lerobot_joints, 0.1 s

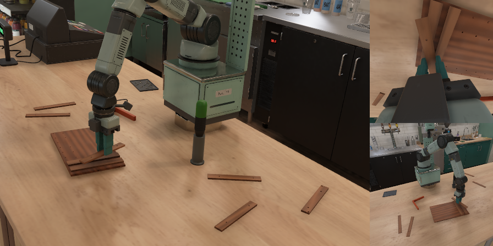R joints -17 56 1 99 -1 26 3, 473 123 58, 0 0 -100, 27 -96 0, 23. Camera 1018 1282 736, -54 -73 -41, -82 57 6
{"j1.pos": -17.3, "j2.pos": 55.5, "j3.pos": 0.8, "j4.pos": 98.6, "j5.pos": -1.2, "j6.pos": 26.0, "j7.pos": 3.2, "grip.pos": 25}

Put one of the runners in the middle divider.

{"j1.pos": -15.9, "j2.pos": 55.3, "j3.pos": -1.2, "j4.pos": 98.8, "j5.pos": 1.8, "j6.pos": 26.0, "j7.pos": 7.5, "grip.pos": 11}
